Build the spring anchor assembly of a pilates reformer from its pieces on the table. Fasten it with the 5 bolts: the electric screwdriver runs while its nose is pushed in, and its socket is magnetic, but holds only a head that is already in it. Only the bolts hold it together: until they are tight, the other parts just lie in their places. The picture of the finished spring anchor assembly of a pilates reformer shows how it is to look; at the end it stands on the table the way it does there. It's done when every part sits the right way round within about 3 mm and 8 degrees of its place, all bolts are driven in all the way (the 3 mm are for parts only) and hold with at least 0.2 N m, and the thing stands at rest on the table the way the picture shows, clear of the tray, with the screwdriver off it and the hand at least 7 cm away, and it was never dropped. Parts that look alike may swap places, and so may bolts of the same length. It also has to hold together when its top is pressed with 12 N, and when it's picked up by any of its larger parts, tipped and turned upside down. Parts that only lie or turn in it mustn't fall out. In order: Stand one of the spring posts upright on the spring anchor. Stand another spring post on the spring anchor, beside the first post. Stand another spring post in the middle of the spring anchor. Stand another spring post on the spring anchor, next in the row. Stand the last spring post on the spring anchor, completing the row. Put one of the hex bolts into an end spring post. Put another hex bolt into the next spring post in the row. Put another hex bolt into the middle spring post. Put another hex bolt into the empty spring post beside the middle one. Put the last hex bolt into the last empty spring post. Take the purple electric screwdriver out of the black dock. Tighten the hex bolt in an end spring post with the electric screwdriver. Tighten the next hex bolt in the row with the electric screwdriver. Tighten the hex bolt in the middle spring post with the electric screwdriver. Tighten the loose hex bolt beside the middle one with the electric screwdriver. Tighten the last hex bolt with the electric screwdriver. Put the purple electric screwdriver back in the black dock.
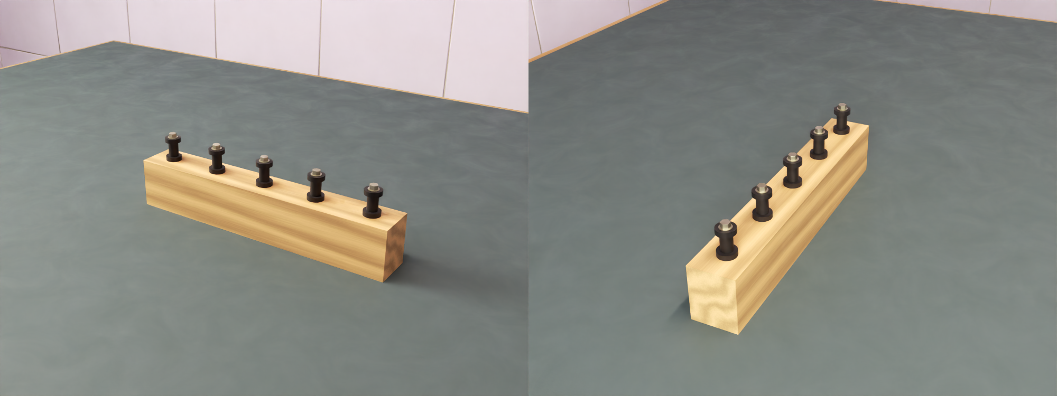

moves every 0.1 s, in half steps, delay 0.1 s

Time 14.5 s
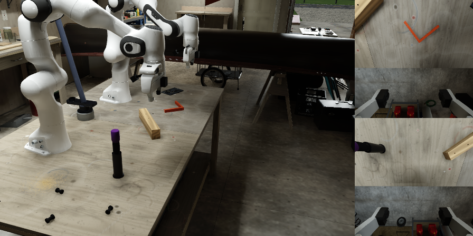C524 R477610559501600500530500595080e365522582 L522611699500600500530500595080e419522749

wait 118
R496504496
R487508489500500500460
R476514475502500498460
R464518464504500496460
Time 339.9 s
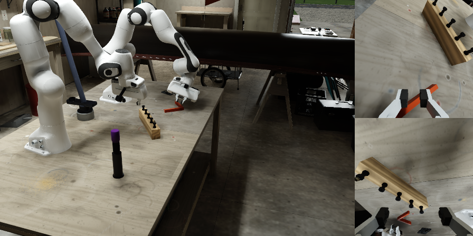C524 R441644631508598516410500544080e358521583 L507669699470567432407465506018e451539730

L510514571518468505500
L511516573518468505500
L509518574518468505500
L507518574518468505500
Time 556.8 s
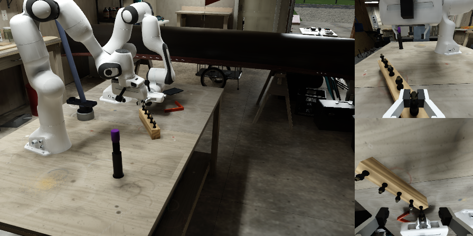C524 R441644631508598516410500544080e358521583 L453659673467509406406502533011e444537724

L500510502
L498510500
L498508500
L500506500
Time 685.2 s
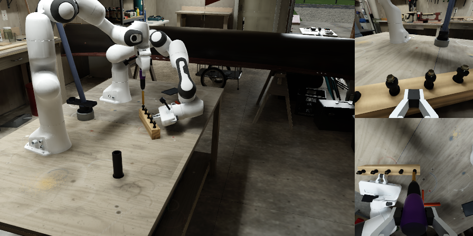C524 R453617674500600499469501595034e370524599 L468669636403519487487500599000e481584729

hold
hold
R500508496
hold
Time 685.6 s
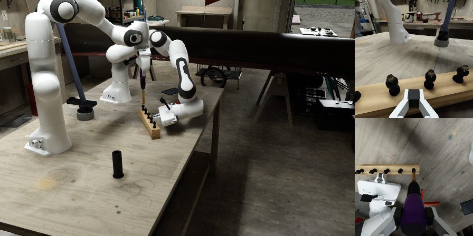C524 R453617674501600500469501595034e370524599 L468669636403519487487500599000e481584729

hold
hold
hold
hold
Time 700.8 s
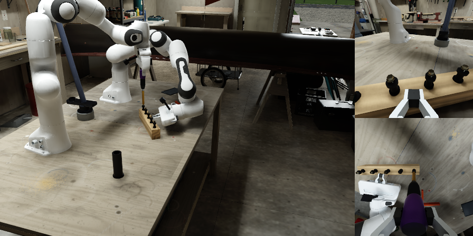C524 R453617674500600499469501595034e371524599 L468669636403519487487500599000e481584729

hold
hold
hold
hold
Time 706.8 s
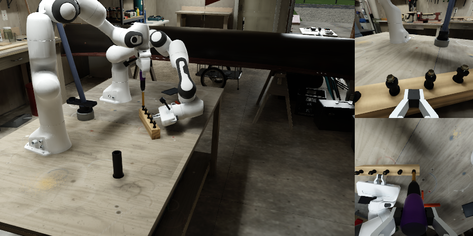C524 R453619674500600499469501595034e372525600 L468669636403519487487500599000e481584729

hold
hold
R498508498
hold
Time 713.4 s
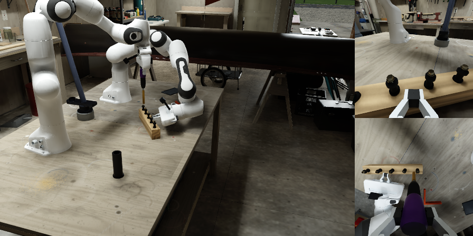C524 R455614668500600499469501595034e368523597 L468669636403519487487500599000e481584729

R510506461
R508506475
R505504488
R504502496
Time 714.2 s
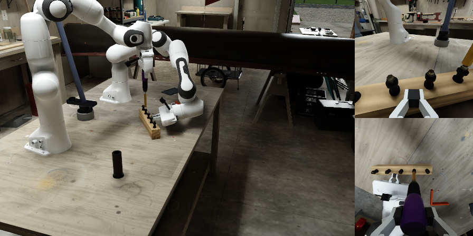C524 R458615659500600499469501595034e366523595 L468669636403519487487500599000e481584729

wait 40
R500500500
R500502502
R500502502
R500502500
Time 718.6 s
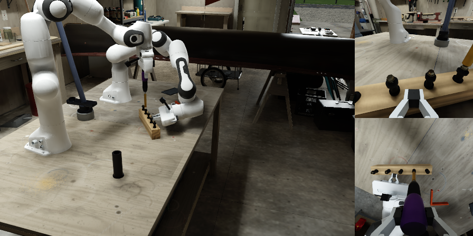C524 R458616659500600499469501595034e366523595 L468669636403519487487500599000e481584729

hold
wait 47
R500500500
hold
hold
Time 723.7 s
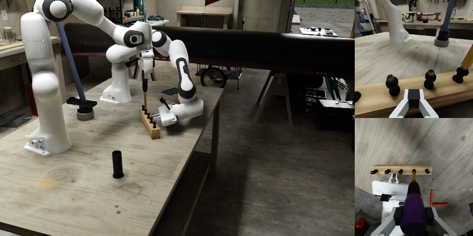C524 R458616659500600499469501595034e367523595 L468669636403519487487500599000e481584729

R500500500
hold
R500502500
hold
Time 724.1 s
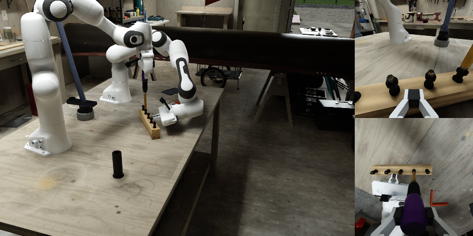C524 R458617659500600499469501595034e367523595 L468669636403519487487500599000e481584729

R502502502
R504500504
R502502502
R500502502
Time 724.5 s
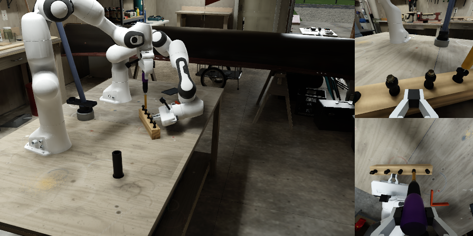C524 R458617659500600499469501595034e367523595 L468669636403519487487500599000e481584729

R500504500
R500506500
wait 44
R500502498
R500500498
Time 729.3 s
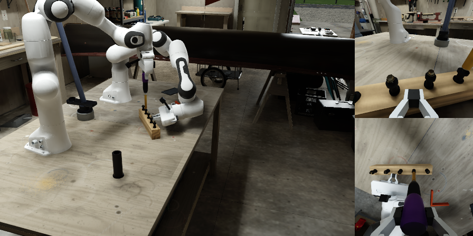C524 R458617659500600499469501595034e368523595 L468669636403519487487500599000e481584729

R502498498
hold
hold
hold
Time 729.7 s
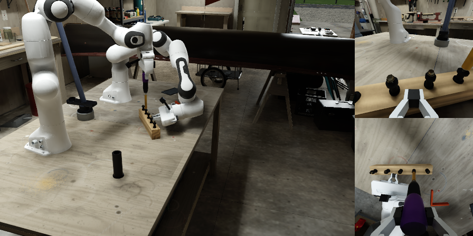C524 R459617659500600499469501595034e368523595 L468669636403519487487500599000e481584729

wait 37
R500496500
R500494502
hold
R500498500
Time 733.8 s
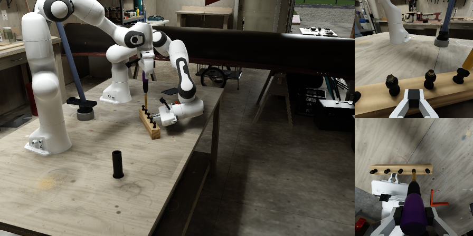C524 R459617659500600499469501595034e368523595 L468669636403519487487500599000e481584729

hold
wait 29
R498498500
R498500500
hold
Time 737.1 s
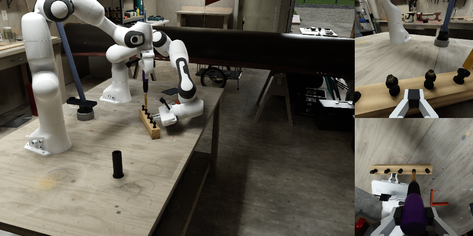C524 R458617659500600499469501595034e367523595 L468669636403519487487500599000e481584729

hold
R500500500
hold
R498502500
hold
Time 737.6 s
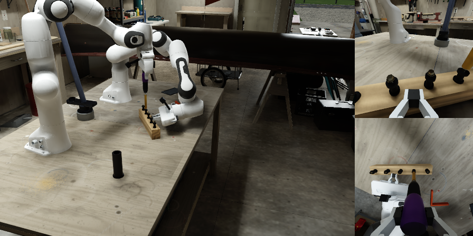C524 R458617659500600499469501595034e367523595 L468669636403519487487500599000e481584729

hold
R502500500
hold
R502504500
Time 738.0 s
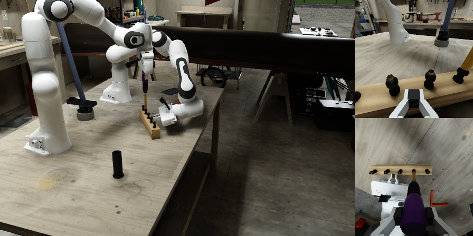C524 R458617659500600499469501595034e368523595 L468669636403519487487500599000e481584729

R500506502
R498510502
R498510500
R500510500
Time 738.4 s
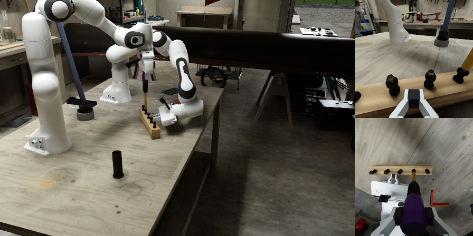C524 R458618659500600498470501595034e368523596 L468669636403519487487500599000e481584729

R500508500
hold
R498508498
hold
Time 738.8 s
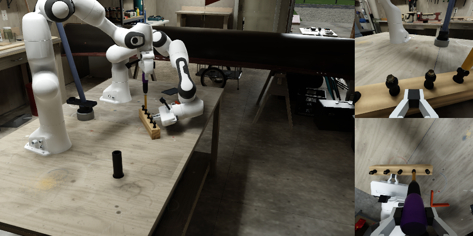C524 R458618659500600498469501595034e368523596 L468669636403519487487500599000e481584729

R500508500
hold
hold
R498508498
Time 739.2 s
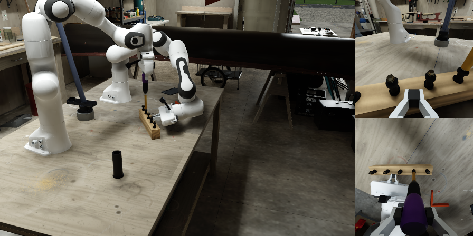C524 R458618659500600499469501595034e368523596 L468669636403519487487500599000e481584729

hold
R498508498
R500508498
hold
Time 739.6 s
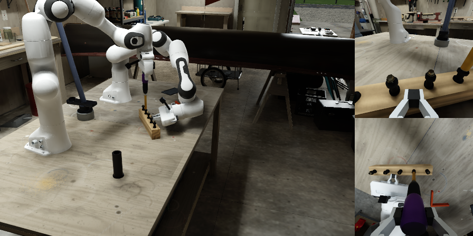C524 R458619659500600499469501595034e368523595 L468669636403519487487500599000e481584729

hold
hold
hold
hold
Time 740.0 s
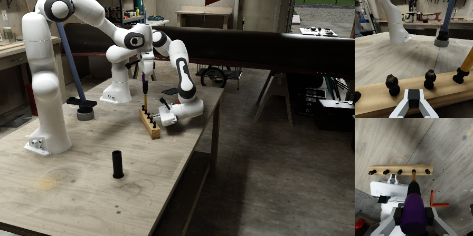C524 R458619659500600499469501595034e368523595 L468669636403519487487500599000e481584729

R500508500
hold
hold
R498508500
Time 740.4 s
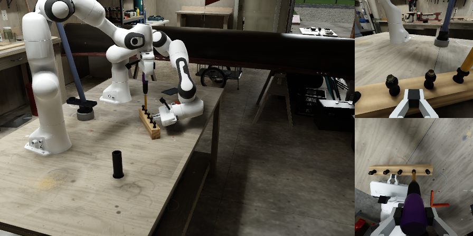C524 R458619659500600499469501595034e368523596 L468669636403519487487500599000e481584729

hold
hold
hold
hold
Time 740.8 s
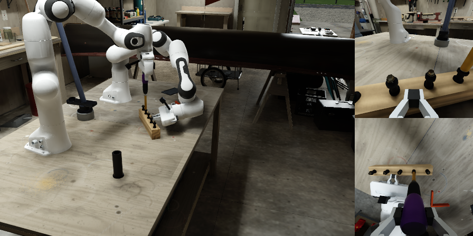C524 R458619659500600499469501595034e368523596 L468669636403519487487500599000e481584729

R498508500
hold
hold
hold
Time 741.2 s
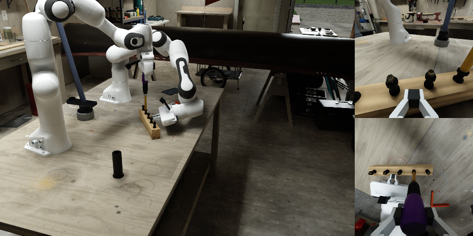C524 R458619659500600499469501595034e368523596 L468669636403519487487500599000e481584729

R498508498
hold
R498508500
R498510500
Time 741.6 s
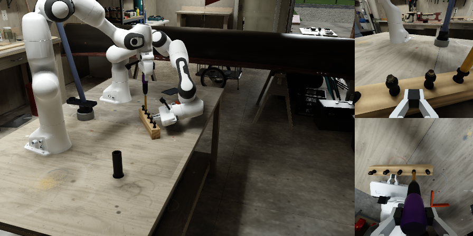C524 R458619659500600499469501595034e368523595 L468669636403519487487500599000e481584729

R498510498
R500508498
R500508498
hold
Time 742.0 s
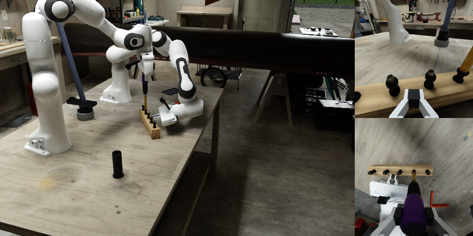C524 R458620659500600499469501595034e368523596 L468669636403519487487500599000e481584729

hold
hold
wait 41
R500500500
R500490498
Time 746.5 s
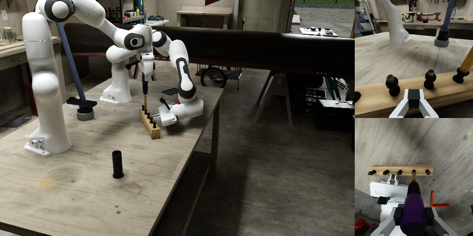C524 R458620659500600499469501595034e368523596 L468669636403519487487500599000e481584729

R501480490
R505470480
R513474457
R520488443
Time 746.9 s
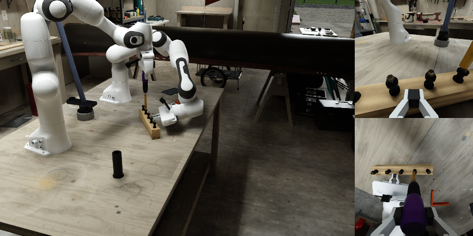C524 R459616657500600499469501595034e366522594 L468669636403519487487500599000e481584729

R520500443
R515504455
R510506471
R507508482
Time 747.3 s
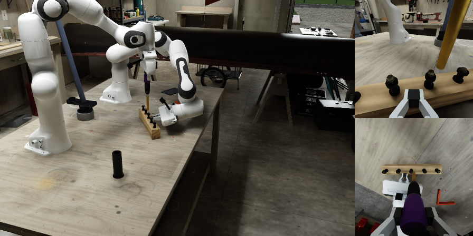C524 R462615646500600499469501595034e364522592 L468669636403519487487500599000e481584729

hold
hold
hold
hold
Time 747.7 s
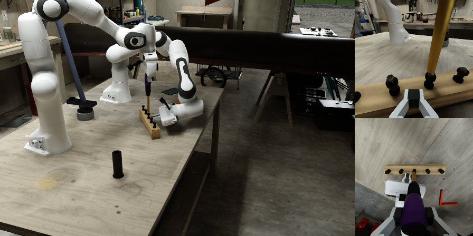C524 R463616643500600499469501595034e365522592 L468669636403519487487500599000e481584729

hold
hold
hold
hold
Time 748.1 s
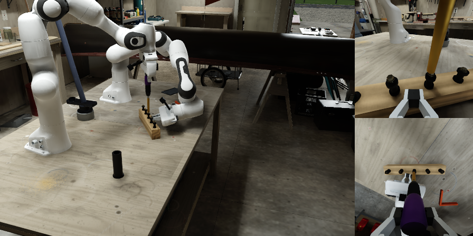C524 R463616643500600499469501595034e365522592 L468669636403519487487500599000e481584729

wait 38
R502498500
hold
hold
hold
hold
